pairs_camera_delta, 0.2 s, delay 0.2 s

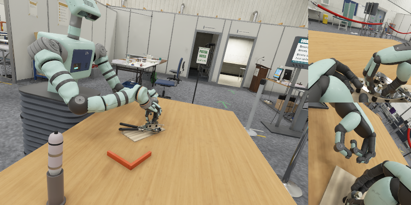R -21 111 1004, -14 94 30, 87 -3 49, 12, tips 13 28 104, 20 52 105, 6 52 105. L -12 81 1049, -46 66 -60, -88 -25 40, 5, tips 15 -27 90, 15 -52 92, 5 -36 62. Base. Camera 449, 14 -94 -30

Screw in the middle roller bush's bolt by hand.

R: position x=-1 y=+0 z=+0 grip=-12 thumb thumb_x=+0 thumb_y=+4 thumb_z=-1 index index_x=+0 index_y=-1 index_z=+0 middle middle_x=-1 middle_y=-2 middle_z=-1 | L: position x=+0 y=+0 z=+0 grip=-1 thumb thumb_x=+0 thumb_y=+0 thumb_z=+0 index index_x=+0 index_y=+0 index_z=+0 middle middle_x=+0 middle_y=+0 middle_z=+0 | base forward=+0 left=+0 turn_left=+0.0
